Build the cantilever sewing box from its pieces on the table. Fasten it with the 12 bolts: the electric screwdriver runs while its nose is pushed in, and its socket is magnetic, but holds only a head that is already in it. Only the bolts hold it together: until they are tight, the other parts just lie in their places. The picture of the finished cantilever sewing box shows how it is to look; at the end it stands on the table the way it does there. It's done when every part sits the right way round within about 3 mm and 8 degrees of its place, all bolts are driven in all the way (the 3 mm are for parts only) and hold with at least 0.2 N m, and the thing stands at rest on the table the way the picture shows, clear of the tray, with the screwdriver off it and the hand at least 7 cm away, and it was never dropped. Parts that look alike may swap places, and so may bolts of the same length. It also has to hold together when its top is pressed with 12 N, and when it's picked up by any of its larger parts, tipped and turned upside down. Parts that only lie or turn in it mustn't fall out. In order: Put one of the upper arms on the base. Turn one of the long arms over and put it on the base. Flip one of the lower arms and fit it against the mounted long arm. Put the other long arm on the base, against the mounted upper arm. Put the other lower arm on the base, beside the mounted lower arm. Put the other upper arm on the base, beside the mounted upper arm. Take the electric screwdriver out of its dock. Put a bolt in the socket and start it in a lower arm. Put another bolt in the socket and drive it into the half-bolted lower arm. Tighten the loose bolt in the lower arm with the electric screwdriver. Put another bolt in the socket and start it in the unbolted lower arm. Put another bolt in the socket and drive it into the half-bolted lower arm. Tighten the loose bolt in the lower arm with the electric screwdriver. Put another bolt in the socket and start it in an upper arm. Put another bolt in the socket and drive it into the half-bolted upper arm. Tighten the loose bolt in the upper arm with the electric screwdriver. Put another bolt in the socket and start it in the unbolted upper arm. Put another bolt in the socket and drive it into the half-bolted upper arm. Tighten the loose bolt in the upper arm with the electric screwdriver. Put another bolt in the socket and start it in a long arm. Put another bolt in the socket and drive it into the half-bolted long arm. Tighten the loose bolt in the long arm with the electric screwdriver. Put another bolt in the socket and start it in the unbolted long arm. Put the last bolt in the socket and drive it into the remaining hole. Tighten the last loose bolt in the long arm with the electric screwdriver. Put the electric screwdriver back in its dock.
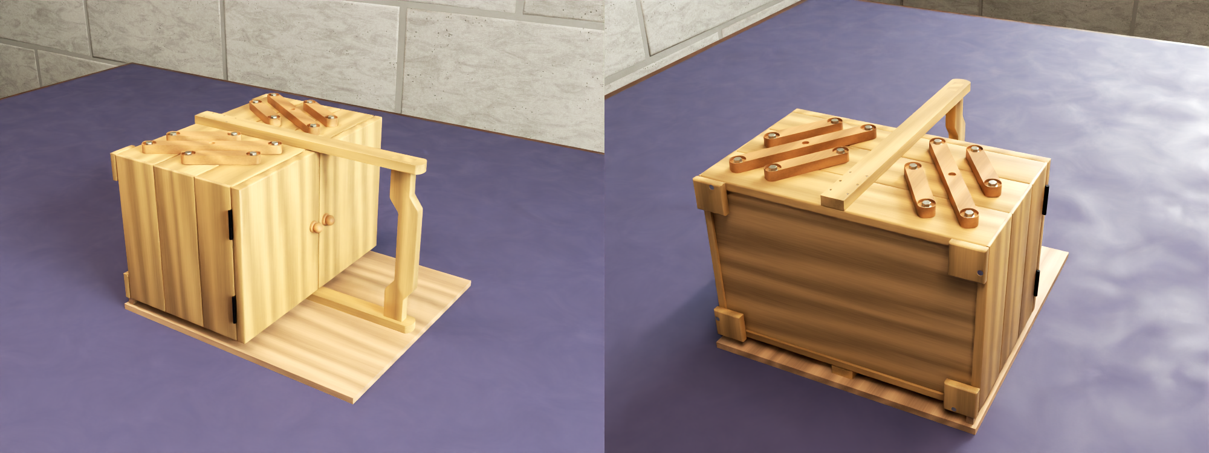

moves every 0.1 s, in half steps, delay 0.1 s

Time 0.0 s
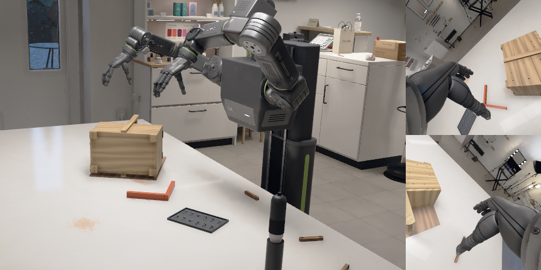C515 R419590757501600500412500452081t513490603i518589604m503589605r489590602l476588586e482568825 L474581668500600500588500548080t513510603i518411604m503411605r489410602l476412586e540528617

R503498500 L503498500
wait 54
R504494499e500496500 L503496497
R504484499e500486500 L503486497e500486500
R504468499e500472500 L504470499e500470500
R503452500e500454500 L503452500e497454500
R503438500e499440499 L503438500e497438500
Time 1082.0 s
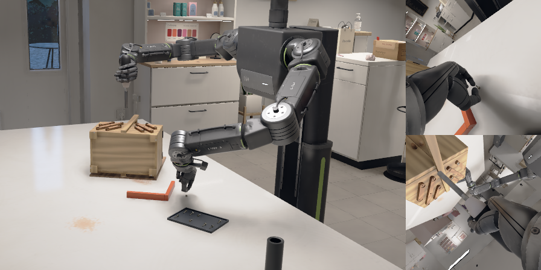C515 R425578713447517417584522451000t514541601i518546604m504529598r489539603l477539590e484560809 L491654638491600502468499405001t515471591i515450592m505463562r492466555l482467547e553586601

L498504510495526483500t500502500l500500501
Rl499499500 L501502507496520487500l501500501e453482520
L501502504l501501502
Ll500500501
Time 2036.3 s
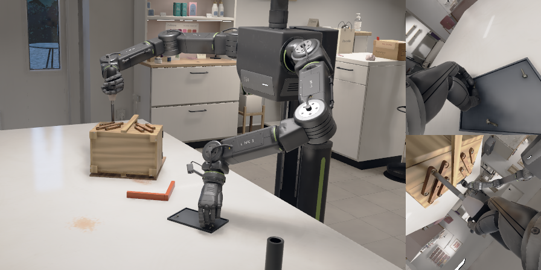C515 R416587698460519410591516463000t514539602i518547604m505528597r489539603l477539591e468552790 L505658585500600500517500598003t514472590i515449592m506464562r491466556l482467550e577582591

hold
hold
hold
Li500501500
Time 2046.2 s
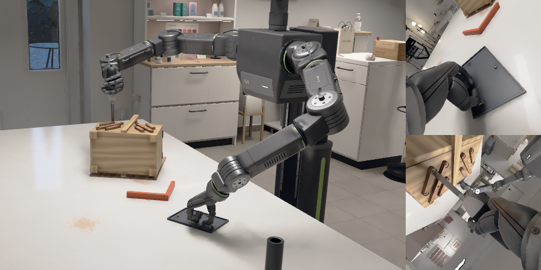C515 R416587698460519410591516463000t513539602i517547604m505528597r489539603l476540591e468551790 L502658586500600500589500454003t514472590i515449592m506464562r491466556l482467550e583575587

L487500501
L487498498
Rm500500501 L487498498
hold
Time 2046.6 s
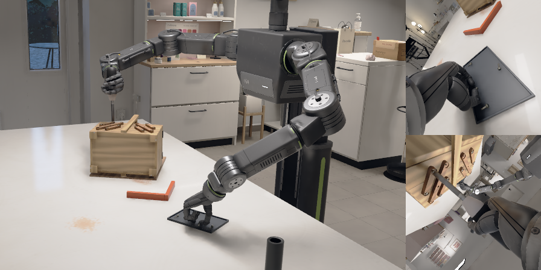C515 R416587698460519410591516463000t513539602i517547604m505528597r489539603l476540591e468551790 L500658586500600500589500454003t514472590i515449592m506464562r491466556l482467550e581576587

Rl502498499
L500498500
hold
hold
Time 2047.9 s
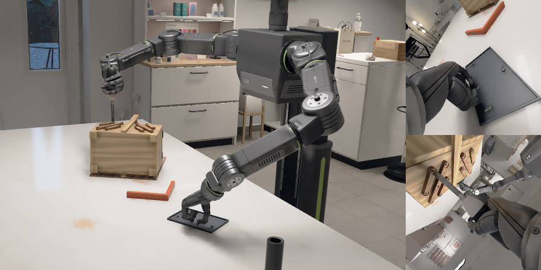C515 R416587698460519410591516463000t513539602i517547604m505527597r489539603l476540591e468551790 L499657585501600502590500457003t514472590i515449592m506464562r491466556l482467550e581575587

L503482480521472494500
L502484479524468494500
Rl502498499 L502488479524468494500
L503490483520472492500
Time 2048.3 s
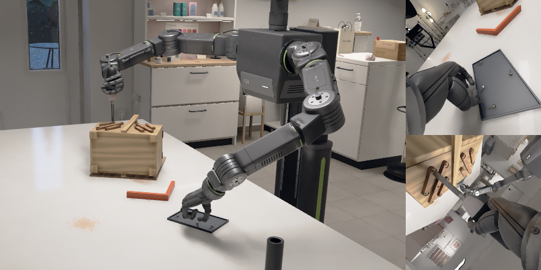C515 R416587698460519410591516463000t513539602i517547604m505527597r489539603l476540591e468551790 L500654582503599515596501472003t514472590i515449592m506464562r491466556l482467550e581574587

L502492487514480495500
L502494493509488497500
L503498497504494499500
hold
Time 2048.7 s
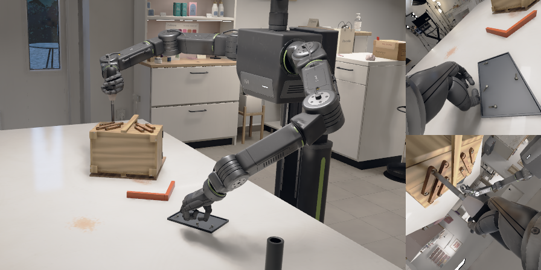C515 R416587698460519410591516463000t513539602i517547604m505527597r489539603l477539591e468551790 L500653581504598521598500481003t514472590i515449592m506464562r491466556l482467550e581574587

hold
hold
Rm500501500
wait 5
Rl501499500
Rt498511495
hold
Rm500500501
hold
Rt498510496
hold
Rl502498499
hold
hold
Rm500499500
hold
hold
Rm500500499
hold
hold
hold
hold
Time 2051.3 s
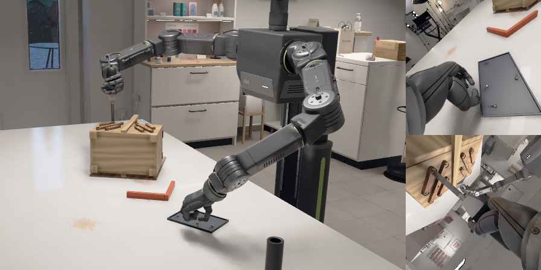C515 R416587698460519410591516463000t513539602i517547604m505528597r489539603l477539591e468551790 L500653581504598522598500482003t514472590i515449592m506464562r491466556l482467550e581574587

hold
L501498501
hold
L501500504
L504504507
L505506509
Rm500500501 L507506510
L505506511
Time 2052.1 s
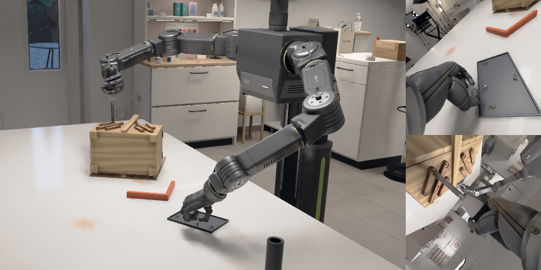C515 R416587698460519410591516463000t513539602i517547604m505528597r489539603l477539591e468551790 L500654582504598522598500482003t514472590i515449592m506464562r491466556l482467550e582575587

L505506511500502500500
L505506511
L505506511
L505506511
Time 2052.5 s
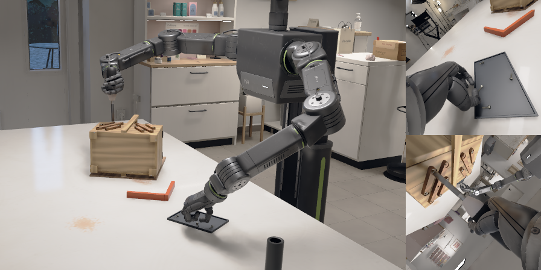C515 R416587698460519410591516463000t513539602i517547604m505528598r489539603l477539591e468551790 L501655584504598522598500481003t514472590i515449592m506464562r491466556l482467550e582575587

L504506510
Rl501499499 L504504507
Rt499510496m500500499 L503506506
L503508503
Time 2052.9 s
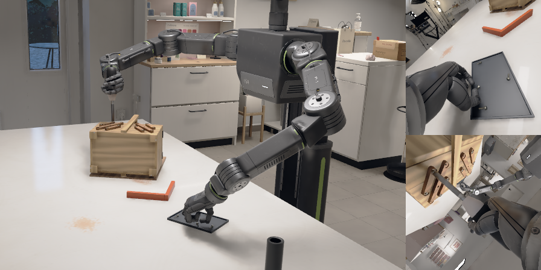C515 R416587698460519410591516463000t513539602i517547604m505528597r489539603l477539590e468551790 L501657585504598522598500481003t514472590i515449592m506464562r491466556l482467550e582575587

L503510503
L503510500
L503508500
Rl500499500 L503506500
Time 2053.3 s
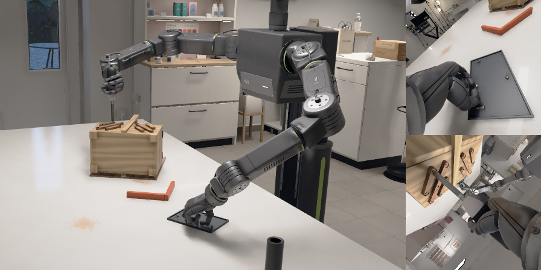C515 R416587698460519410591516463000t513539602i517547604m505528597r489539603l477539590e468551790 L501658585504598522598500481003t514472590i515449592m506464562r491466556l482467550e582577587

hold
L501502501
Rm500500501 L501502501
L501498501
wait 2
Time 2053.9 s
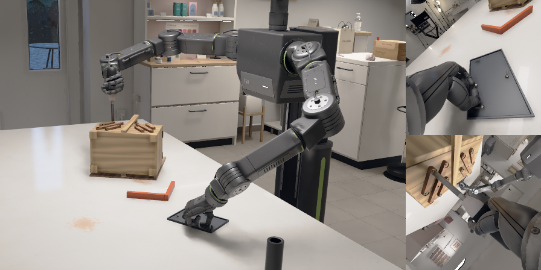C515 R416587698460519410591516463000t514539602i517547604m505528597r489539603l477539591e468551790 L501659585504598522598500481003t514472590i515449591m506464562r491466556l482467550e581577587

hold
Li500501500
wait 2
L503500500
L501504499
Lt500498499i500501499
Lt501496498i501504498m500500498r500500498l500500499
Rm500499499 L503504500t501494497i501505498m500500497l501500498
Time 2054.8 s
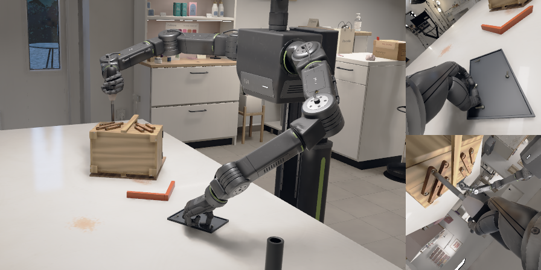C515 R416587698460519410591516463000t514539602i517547604m505528597r489539603l477539591e468551790 L501659585504598522598500481001t514471590i515450591m506464562r491466556l482467550e581577588

Lr500500497
Li500503499m500500497l501499498
Lt500499500i500501500m500500497r500500498l500500498
Lt500498500i500502500r500500498l500500498
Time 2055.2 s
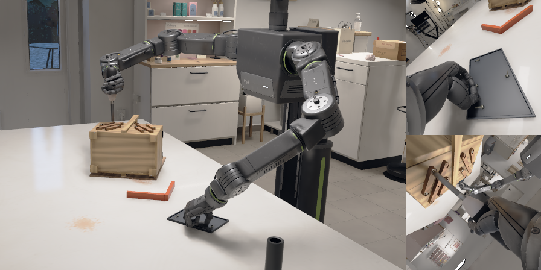C515 R416587698460519410591516463000t514539602i517547604m505528597r489539603l477539591e468551790 L501659585504598522598500481000t515467588i516454589m506463559r491466553l483467547e581577588

Lt500497500i500503500m500500497r500500498l500500498
Lt500496499r500500498
Li500503499m500500497r500500498l500499498
Lt501496498i501504498r500499498
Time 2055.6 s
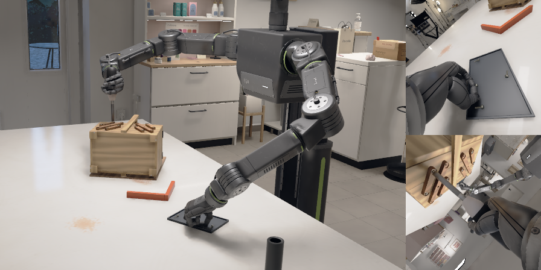C515 R416587698460519410591516463000t514539602i517547604m505528597r489539603l477539591e468551790 L501659585504598522598500481000t515466589i516455590m506463555r492466550l482467545e581577588

Lm500499498r500499498l500499498
hold
Lt500496498r500499499l500499499
Lr500499499
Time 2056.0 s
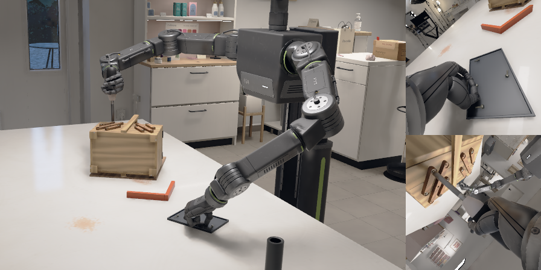C515 R416587698460519410591516463000t514539602i517547604m505528597r489539603l477539591e468551790 L501659585504598522598500481000t515466589i516455590m506462553r492466548l482465543e581577588

hold
L501496501r500499499
L501490501
L501486501
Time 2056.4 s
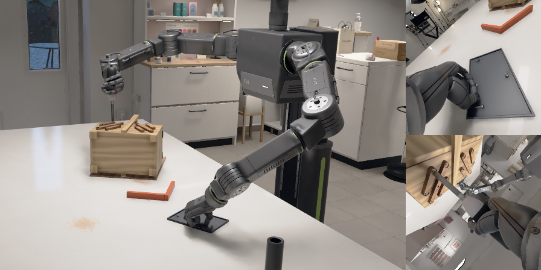C515 R416587698460519410591516463000t514539602i517547604m505528597r489539603l477539591e468551790 L501659585504598522598500481000t515466589i516455590m506462553r492464547l482465543e581577588

L501482501
Rm500501500 L501480501
L503482500
hold
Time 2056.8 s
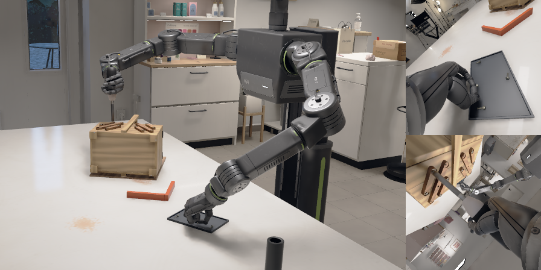C515 R416587698460519410591516463000t514539602i517547604m505528597r489539603l477539591e468551790 L501657585504598521598500481000t515466589i516455590m506462553r492464547l482465543e582575587

Rm500500501 L501492501
L501496501
Rm500499500
hold
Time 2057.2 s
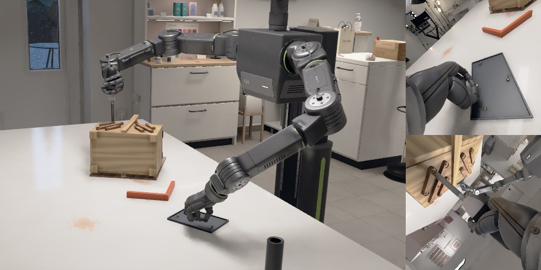C515 R416587698460519410591516463000t514539602i517547604m505528597r489539603l477539591e468551790 L501656585504598522598500481000t515466589i516455590m506462553r492464547l482465543e582575587

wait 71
Rl500499500
hold
hold
hold
Rl501498499
hold
hold
hold
hold
hold
hold
Rl500499500
hold
hold
hold
hold
hold
hold
Rl501498499
hold
hold
hold
Rl500499500
hold
hold
hold
hold
hold
hold
hold
Rl501498499
hold
hold
hold
Rl500499500
hold
hold
hold
hold
hold
hold
hold
hold
hold
hold
hold
hold
Rl501498499
Lt501496498
hold
Rm500499499
Rl500499500
hold
hold
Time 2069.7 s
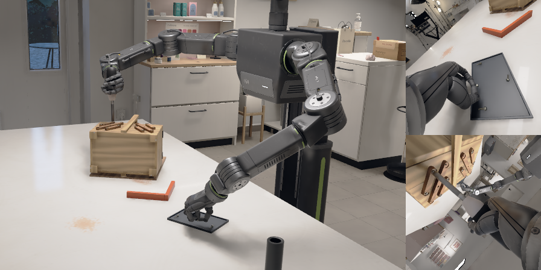C515 R416587698460519410591516463000t514539602i517547604m505528597r489539603l476540591e468551790 L501656585504598522598500481000t515466589i516455590m506462553r492464547l482465543e582575587

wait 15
Rm501500500
hold
hold
Rm500499499l501498499
Rm500498499
hold
Rm500499499
hold
Rl500499500
hold
hold
hold
hold
hold
hold
hold
hold
Rl501498499
hold
hold
hold
Rl500499500
hold
hold
hold
hold
hold
hold
hold
hold
hold
Rl501498499
hold
hold
hold
Rl500499500
hold
hold
hold
hold
hold
Rm500499500
hold
hold
hold
hold
hold
Rm500500499 Lt500496498
hold
hold
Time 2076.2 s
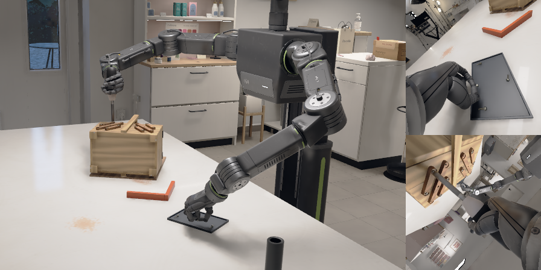C515 R416587698460519410591516463000t514539602i517547604m505528597r489539603l477539591e468551790 L501656585504598522598500481000t515466589i516455590m506462553r492464547l482465543e582575587

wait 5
Rl501498499
hold
hold
hold
Ri499490496l500499500
hold
Ri500490497
Ri500491497
Ri500490497m500500501
Ri500489496
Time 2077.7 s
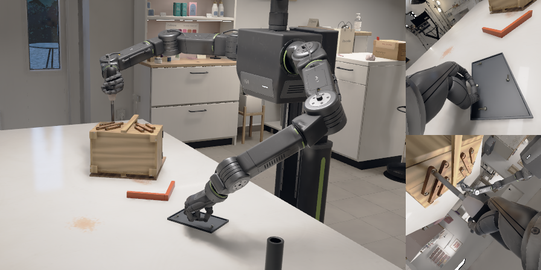C515 R416587698460519410591516463000t514539602i518547604m505528597r489539603l477539591e468551790 L501656585504598522598500481000t515466589i516455590m506462553r492464547l482465543e582575587

hold
hold
hold
hold
hold
hold
hold
Rm500499499
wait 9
Rm500501500
Rt499510496
hold
Rm500499500
hold
hold
Rl501498499
hold
hold
Rl501499500
hold
Rl500499500
hold
Rm500501500
hold
hold
hold
Ri499489496
hold
hold
hold
Rl501498499
hold
hold
Rl500499500
hold
hold
hold
hold
Rl501498499
Rm500500501
hold
hold
hold
hold
Rl500499500
hold
hold
hold
hold
hold
hold
hold
Rl501498499
hold
Rm500500499
hold
Rl500499500
Ri499489495
Rm500500501
hold
Ri500490496
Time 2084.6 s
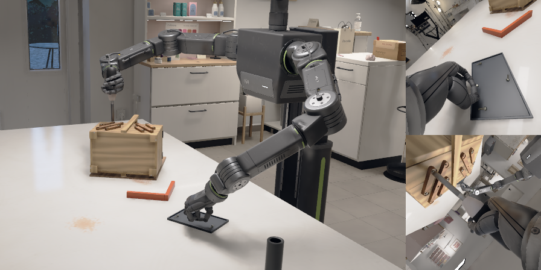C515 R416587698460519410591516463000t514539602i516547604m505528597r489539603l476539591e468551790 L501656585504598522598500481000t515466589i516455590m506462553r492464547l482465543e582575587

hold
Lt500496499
hold
Li500505498
Rm500500499
Lt501496498i501505497
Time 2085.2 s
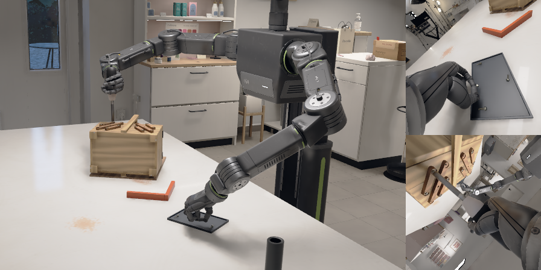C515 R416587698460519410591516463000t514539602i516547604m505528597r489539603l476539591e468551790 L501656585504598522598500481000t515466590i516455591m506462553r492464547l482465543e582575587

Ri500490497
hold
Ri500490496
Ri500489496m500500501
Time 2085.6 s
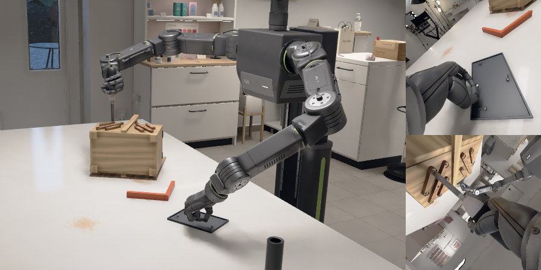C515 R416587698460519410591516463000t514539602i516547604m505528597r489539603l476539591e468551790 L501656585504598522598500481000t515466590i516455591m506462553r492464547l482465543e582575587

hold
Ri500490496
hold
hold
Rm500500499
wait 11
Lt500496498
Rm500500501
hold
hold
hold
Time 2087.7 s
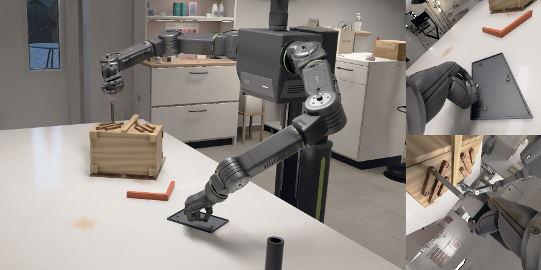C515 R416587698460519410591516463000t513539602i516547604m505528597r489539603l476540591e468551790 L501656585504598522598500481000t515466590i516455591m506462553r492464547l482465543e582575587

hold
hold
Rm500499499
hold
hold
Rt498510496
hold
hold
hold
hold
Rl500499500
hold
hold
hold
hold
hold
Rl501498499
hold
hold
hold
hold
hold
hold
hold
hold
hold
hold
Rl500499500
hold
hold
hold
hold
hold
hold
hold
hold
hold
hold
Rl501498499
hold
hold
hold
hold
hold
hold
Rl500499500
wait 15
Rt497511496
hold
hold
Rt498511496
hold
hold
hold
hold
hold
hold
hold
hold
hold
hold
hold
Rl501498499
hold
hold
hold
hold
hold
Rl500499500
hold
hold
hold
hold
hold
hold
hold
hold
Ri501491497
Rt497511495
hold
Ri499490496
Rt497510496
hold
hold
hold
hold
hold
Rl501498499
hold
hold
hold
hold
Rl500499500
hold
hold
Rt498511496
hold
Ri500491497
hold
hold
hold
hold
hold
hold
hold
Ri499490496
hold
hold
hold
